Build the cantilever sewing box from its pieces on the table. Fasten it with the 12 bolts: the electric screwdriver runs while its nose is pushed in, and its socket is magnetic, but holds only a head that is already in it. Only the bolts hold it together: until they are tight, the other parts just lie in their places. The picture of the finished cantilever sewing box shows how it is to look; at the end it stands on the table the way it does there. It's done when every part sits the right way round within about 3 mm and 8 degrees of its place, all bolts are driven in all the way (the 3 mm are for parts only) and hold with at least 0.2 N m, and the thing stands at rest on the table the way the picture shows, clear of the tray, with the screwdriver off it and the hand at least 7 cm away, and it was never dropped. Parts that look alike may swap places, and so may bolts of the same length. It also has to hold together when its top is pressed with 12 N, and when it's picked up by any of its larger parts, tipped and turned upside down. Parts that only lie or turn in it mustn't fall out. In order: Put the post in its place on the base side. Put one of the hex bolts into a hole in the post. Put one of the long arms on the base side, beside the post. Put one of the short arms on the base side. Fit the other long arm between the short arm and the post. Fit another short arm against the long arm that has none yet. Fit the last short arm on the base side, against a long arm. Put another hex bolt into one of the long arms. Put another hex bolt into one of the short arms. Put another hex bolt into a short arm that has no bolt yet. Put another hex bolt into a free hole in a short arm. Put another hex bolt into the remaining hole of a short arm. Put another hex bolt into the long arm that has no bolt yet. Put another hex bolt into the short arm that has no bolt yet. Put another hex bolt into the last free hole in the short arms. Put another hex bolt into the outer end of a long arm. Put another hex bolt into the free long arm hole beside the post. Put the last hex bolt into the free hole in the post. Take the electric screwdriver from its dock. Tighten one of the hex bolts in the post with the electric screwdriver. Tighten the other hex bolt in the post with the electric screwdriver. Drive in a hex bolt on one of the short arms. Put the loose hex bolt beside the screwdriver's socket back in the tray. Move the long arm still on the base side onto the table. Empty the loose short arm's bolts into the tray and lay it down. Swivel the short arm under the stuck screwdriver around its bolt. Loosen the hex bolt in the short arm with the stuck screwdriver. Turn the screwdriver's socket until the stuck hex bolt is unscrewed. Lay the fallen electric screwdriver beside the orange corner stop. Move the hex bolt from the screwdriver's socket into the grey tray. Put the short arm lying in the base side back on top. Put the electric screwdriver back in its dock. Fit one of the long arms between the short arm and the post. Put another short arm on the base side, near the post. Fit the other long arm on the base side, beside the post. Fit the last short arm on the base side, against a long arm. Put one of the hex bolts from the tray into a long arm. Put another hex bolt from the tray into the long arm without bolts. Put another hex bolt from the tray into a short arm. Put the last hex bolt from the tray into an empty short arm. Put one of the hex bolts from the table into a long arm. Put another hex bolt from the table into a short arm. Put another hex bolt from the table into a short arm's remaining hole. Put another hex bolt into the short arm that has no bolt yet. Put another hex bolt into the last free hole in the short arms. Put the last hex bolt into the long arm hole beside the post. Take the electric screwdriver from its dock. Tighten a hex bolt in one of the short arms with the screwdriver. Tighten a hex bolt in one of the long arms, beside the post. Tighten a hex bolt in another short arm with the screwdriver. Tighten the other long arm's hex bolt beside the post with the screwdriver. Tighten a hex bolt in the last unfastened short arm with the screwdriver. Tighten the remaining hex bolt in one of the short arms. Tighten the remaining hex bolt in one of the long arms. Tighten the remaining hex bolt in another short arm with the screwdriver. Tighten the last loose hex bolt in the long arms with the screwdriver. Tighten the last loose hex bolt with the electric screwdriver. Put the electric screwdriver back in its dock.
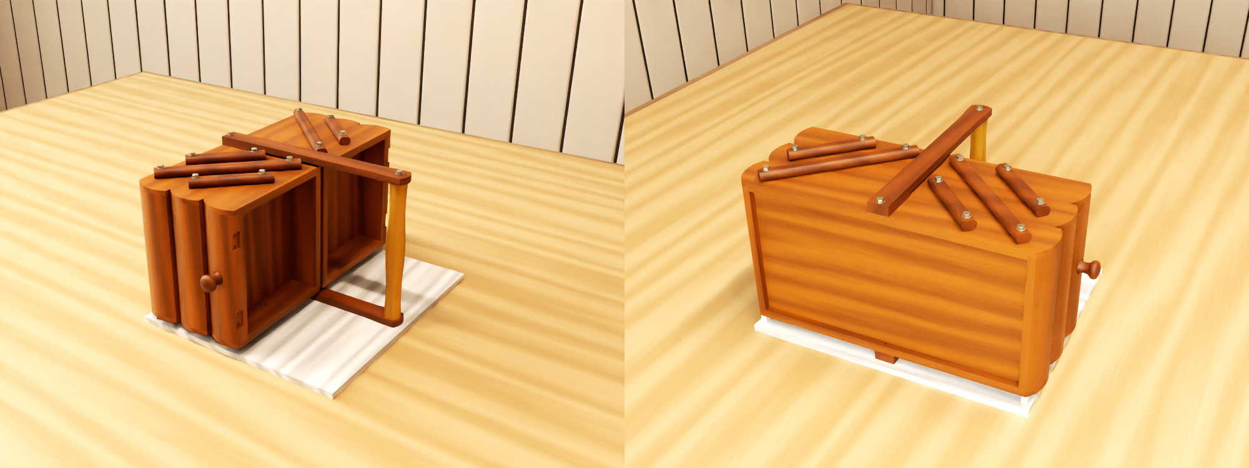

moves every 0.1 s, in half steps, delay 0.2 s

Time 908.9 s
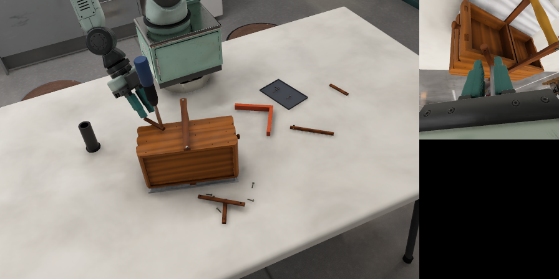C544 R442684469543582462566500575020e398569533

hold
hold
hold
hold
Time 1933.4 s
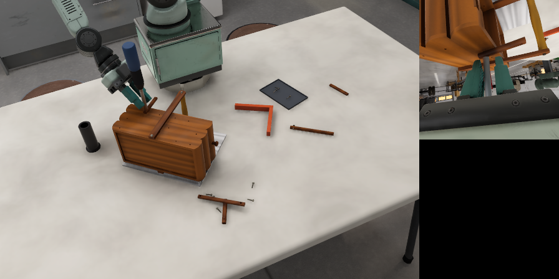C544 R438685481561568460555500584023e373587554

hold
hold
hold
hold
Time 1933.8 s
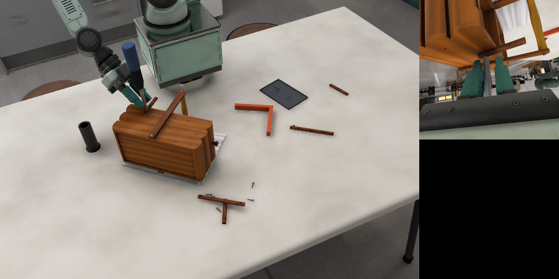C544 R438685481562568460555500584022e373587554

hold
hold
hold
hold
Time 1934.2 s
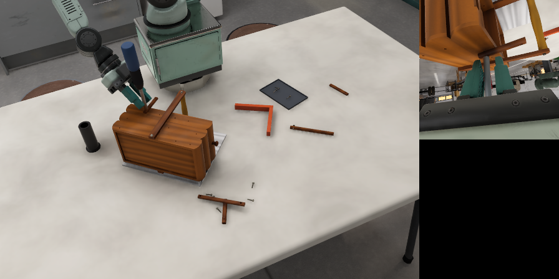C544 R438685481561568460555500584023e373587554

hold
hold
hold
hold
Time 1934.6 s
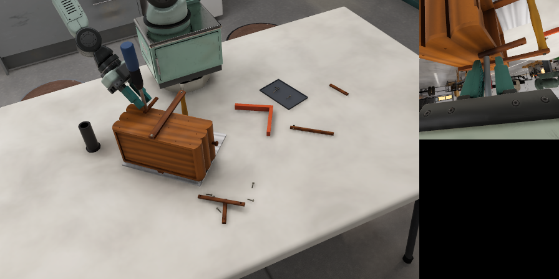C544 R438685481561568460555500584023e373587554

hold
R499500496
R497500491
hold
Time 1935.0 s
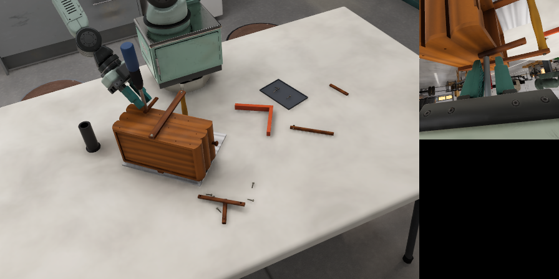C544 R438685481561568460555500584022e374587554

R500500497
hold
hold
hold
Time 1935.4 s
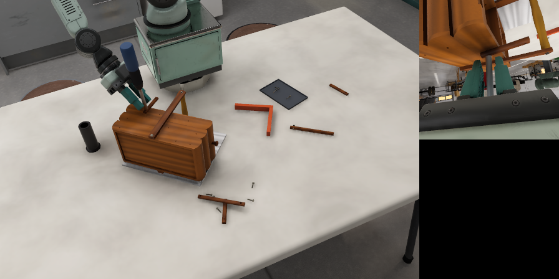C544 R438685480561568460555500584022e374587553

hold
hold
R500500500500500500478
hold
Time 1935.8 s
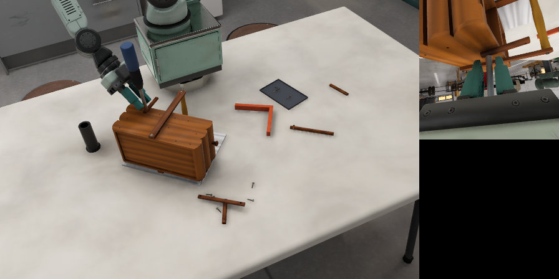C544 R438685480561568460555500584022e374587553

hold
hold
hold
hold
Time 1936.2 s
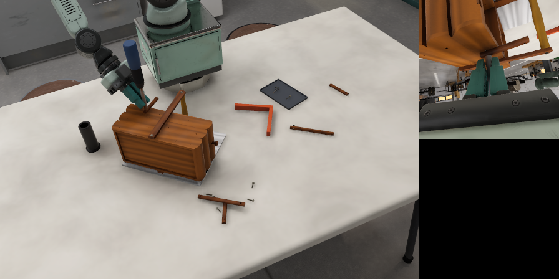C544 R438685480562568460555499584011e374587553

R501498499499494501500
R503498500499480501500
R503498500496466501500
R503498500496460501500
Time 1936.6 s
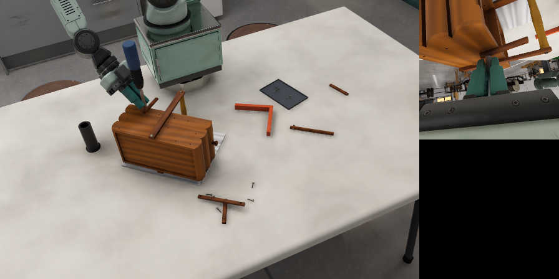C544 R437685480564568465550498587010e375586551

R503500500497462500500
R504500499497464500500
R504500499497462500500
R504500499496462501500
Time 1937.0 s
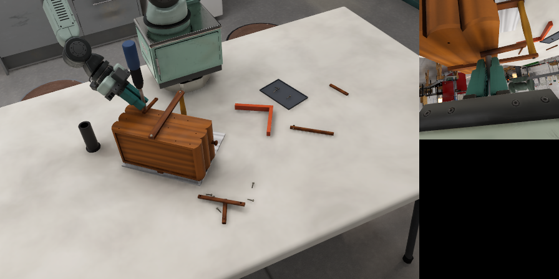C544 R437685480572568484523498597010e377587543

R503500500496462501500
R503500500497460500500
R503500500497462500500
R506500500497462500500
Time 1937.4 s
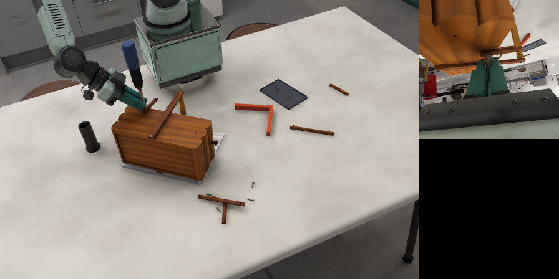C544 R437685480573568505495499600011e379590535

R506500500496462498500
R503500500496462498500
R503500500496460498500
R503500500496462498500
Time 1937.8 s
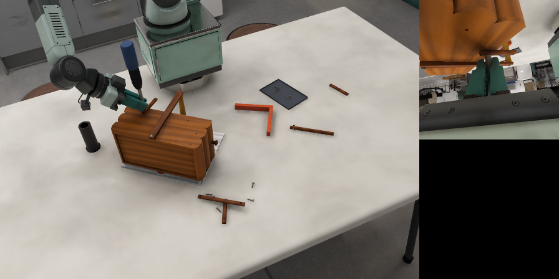C544 R437685480569568525467498594010e381593526

R503500500496462498500
R503500500497462497500
R503500500497462497500
R503500500494464497500
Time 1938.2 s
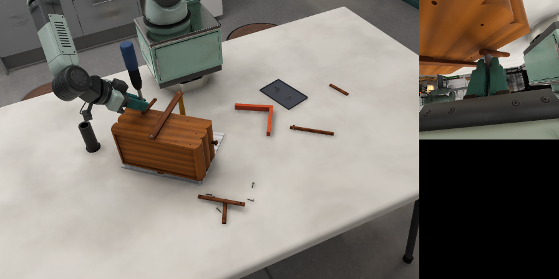C544 R437685480559568545441498581010e386597517

R503502497494464497500
R503502497496464496500
R504502499496462496500
R504500499497462497500
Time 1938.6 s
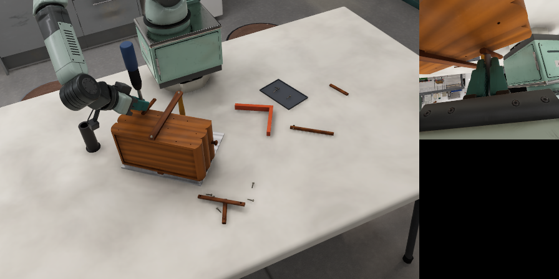C544 R437685480544567559421498561010e391600510

R504500499497464497500
R504500499496464496500
R506500500496462496500
R506500500497464497500
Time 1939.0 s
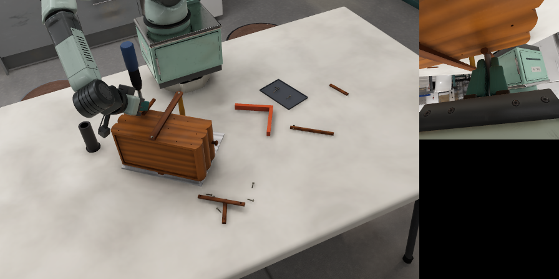C544 R437685480526568569407498536010e397601503

R506500500499470496500
R506500500499484496500
R506500500499496496514
R506500500499500496512
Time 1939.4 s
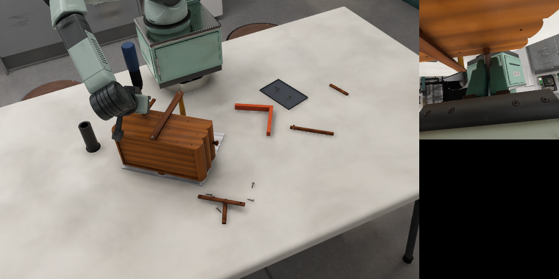C544 R437685480511568573401499516010e401602499

hold
hold
hold
hold
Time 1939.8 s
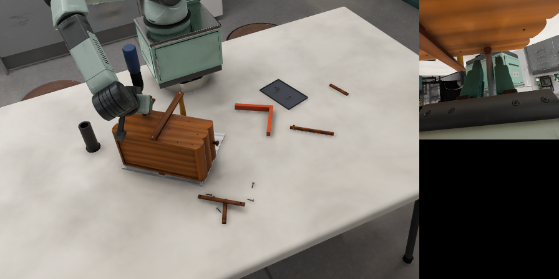C544 R438685480512568573401500516022e401602499

R500500500500506500500
R500500500500520500500
R500500500500532500500
R500500500500536500500
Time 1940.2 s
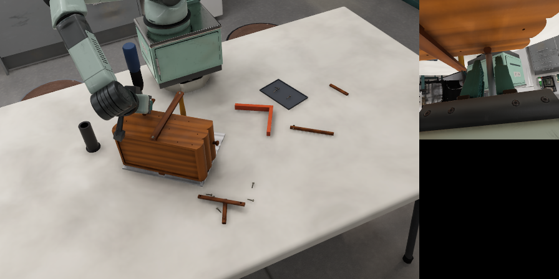C544 R438685480517568572403500523022e400602501

R497500500500538500500
R499500499500538500500
R500500500500538500500
R500500500500538500500
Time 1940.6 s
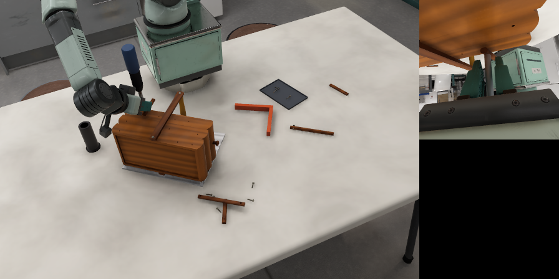C544 R438685479536568564413500549022e394600506

R500500500500538500500
R500500500500538500500
R500500503500536500500
R500500500500536500500
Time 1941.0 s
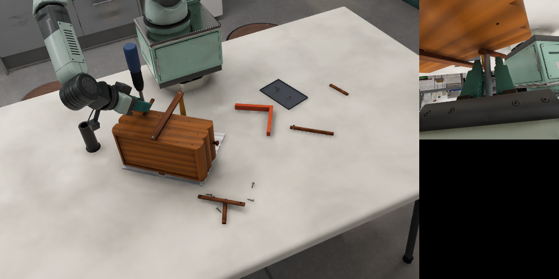C544 R438685479553568551430500572022e388598513

R500500500500536500500
R500500500500538500500
R500498500500538500500
R500500500500538500500
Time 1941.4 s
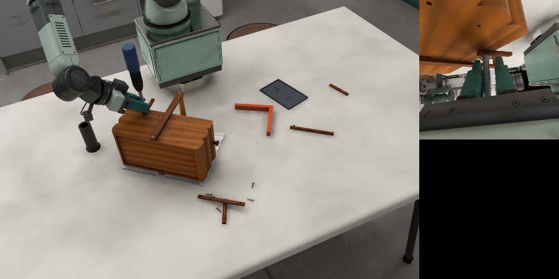C544 R438685479565568535453500588022e384595521

R500500500500536500500
R499500499500536500500
R499498501497536500500
R499498501499536501500
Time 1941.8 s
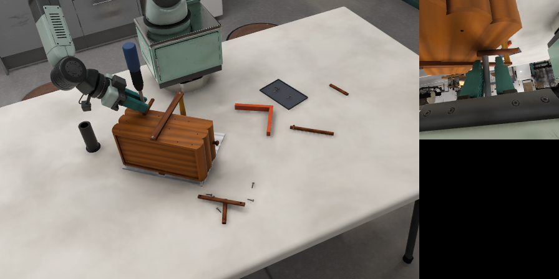C544 R438685479572568515480499598022e380591529

R500500500500536500500
R500500500501536499500
R499500501500536500500
R499500501500536500500
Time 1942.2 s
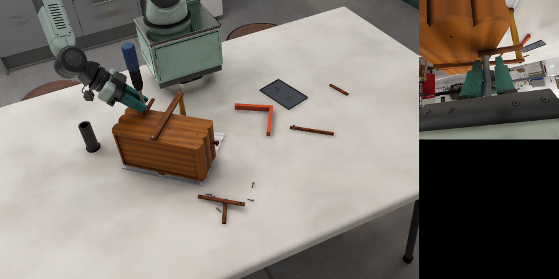C544 R438685479573568494508500600023e378588538

R501500501500536500500
R501500501500536500500
R500500500500536500500
R500500500500536500500
